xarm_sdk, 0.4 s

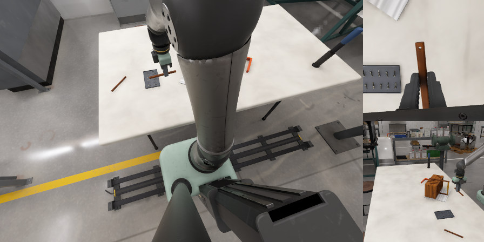R 457 81 173, 0 0 -100, -100 -4 0, 11. Base. Camera -11 134 627, 39 -11 -91, -28 -96 0
arm.set_servo_cartesian([457.3, 81.3, 173.1, 179.8, 0.0, -87.5])
arm.set_gripper_position(87)
base.move(0.0, 0.0, 0.0)

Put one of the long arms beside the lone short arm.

arm.set_servo_cartesian([478.1, -9.1, 194.6, 179.7, 0.0, -85.9])
arm.set_gripper_position(75)
base.move(0.0, -0.2, 0.0)
